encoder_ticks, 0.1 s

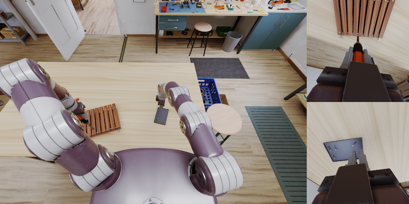R joints -15 91 1 47 0 42 -64, 565 -50 828, 0 0 -100, 98 -18 0, 12. L joints 41 24 35 93 0 28 -28, 349 430 1023, -1 -1 -100, 23 -97 1, 31. Torso joints 850. Base. Camera 15 4 1713, 55 1 -83, 2 -100 0
1873,3082,2059,2578,2044,2521,1318,12,2509,2323,2445,3105,2052,2368,1733,31,850,0,0,2048

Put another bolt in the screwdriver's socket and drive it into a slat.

1873,3083,2059,2577,2043,2520,1319,12,2572,2374,2428,3051,2044,2386,1718,0,850,0,0,2048
